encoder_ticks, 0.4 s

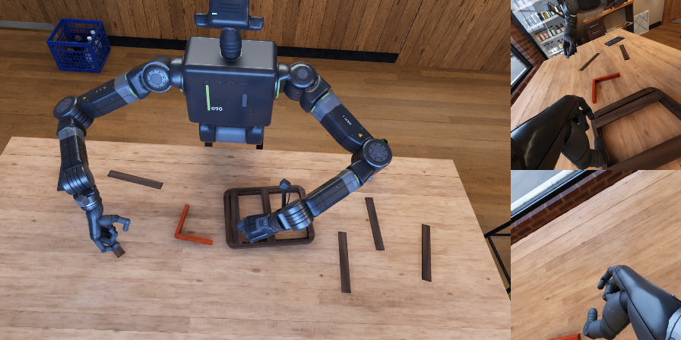R joints 24 65 -23 107 77 -63 83, 465 -291 889, 4 80 -60, 69 -46 -57, 23, tips 17 20 106, 16 74 107, 6 44 74, -10 41 66, -21 39 60. L joints 69 46 -80 100 105 -61 -32, 393 99 856, -27 -4 -96, -16 99 0, 21, tips 17 -22 106, 17 -72 108, 6 -44 74, -9 -41 66, -21 -39 59. Torso joints 284. Base. Camera 940 60 1881, -61 3 -79, -2 100 6
2316,2783,1787,3263,2919,1334,2994,23,17,20,106,16,74,107,6,44,74,-10,41,66,-21,39,60,2836,2567,1135,3184,3246,1356,1679,21,17,-22,106,17,-72,108,6,-44,74,-9,-41,66,-21,-39,59,284,0,0,2048

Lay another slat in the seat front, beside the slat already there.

2236,2893,1752,3394,2623,1317,3112,23,17,20,106,17,73,107,6,44,74,-10,41,66,-21,39,60,2837,2567,1135,3184,3246,1355,1680,21,17,-22,106,17,-72,108,6,-44,73,-9,-40,65,-21,-39,59,284,0,0,2048
